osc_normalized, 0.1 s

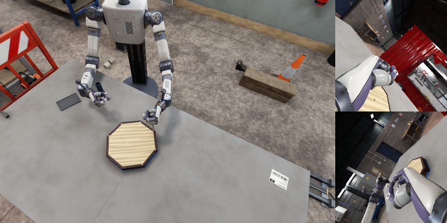R 661 -5 187, -14 97 19, 99 14 0, 0, tips 18 39 106, 20 51 108, 6 45 62, -10 42 56, -22 42 51. L 815 233 224, 48 -88 5, -87 -48 -15, 0, tips 36 -63 103, 20 -36 71, 6 -34 71, -9 -30 66, -21 -28 66. Base. Camera 1274 380 1048, -54 -1 -84, -9 99 5

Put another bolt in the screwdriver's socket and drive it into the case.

[0.000, 0.000, 0.000, 0.000, 0.000, 0.000, 1.00, 0.000, 0.000, 0.000, 0.000, 0.000, 0.000, 0.000, 0.000, 0.000, 0.000, 0.000, 0.000, 0.000, 0.000, 0.000, 0.000, 0.000, 0.000, 0.000, 0.000, 0.000, 1.00, 0.000, 0.000, 0.000, 0.000, 0.000, 0.000, 0.000, 0.000, 0.000, 0.000, 0.000, 0.000, 0.000, 0.000, 0.000, 0.000, 0.000, 0.000]
